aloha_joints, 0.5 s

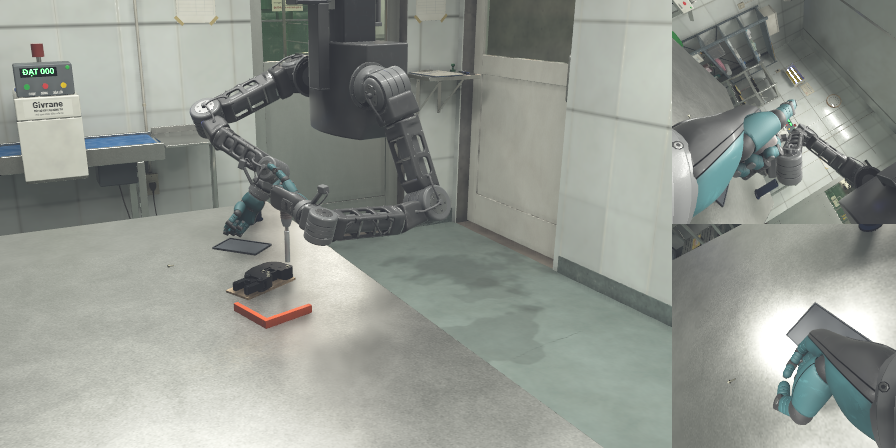R joints 70 13 -111 110 34 -95 -119, 428 10 76, 80 30 -52, -17 -72 -67, 0, tips 18 36 106, 18 58 107, 6 43 73, -10 40 65. L joints -14 21 13 108 127 -93 11, 315 208 255, -59 -78 21, -81 58 -10, 0, tips 67 -94 80, 21 -34 70, 5 -30 60, -11 -29 56. Torso joints 360. Base. Camera 1125 1814 700, -48 -82 -30, -86 51 -1
[-0.247, 0.367, 0.233, 1.879, 2.217, -1.622, 0.190, 0.00, 0.067, -0.094, 0.080, 0.021, -0.034, 0.070, 0.005, -0.030, 0.060, -0.011, -0.029, 0.056, 1.222, 0.224, -1.940, 1.913, 0.598, -1.651, -2.085, 0.00, 0.018, 0.036, 0.106, 0.018, 0.058, 0.107, 0.006, 0.043, 0.073, -0.010, 0.040, 0.065, 0.360, 0.000, 0.000, 0.000]

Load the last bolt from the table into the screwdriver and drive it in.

[-0.233, 0.379, 0.248, 1.932, 2.234, -1.583, 0.260, 0.00, 0.065, -0.095, 0.080, 0.021, -0.035, 0.065, 0.005, -0.034, 0.057, -0.012, -0.031, 0.053, 1.144, 0.216, -1.851, 1.860, 0.523, -1.677, -1.806, 0.02, 0.018, 0.035, 0.107, 0.018, 0.059, 0.108, 0.006, 0.044, 0.074, -0.010, 0.040, 0.066, 0.360, 0.000, 0.000, 0.000]
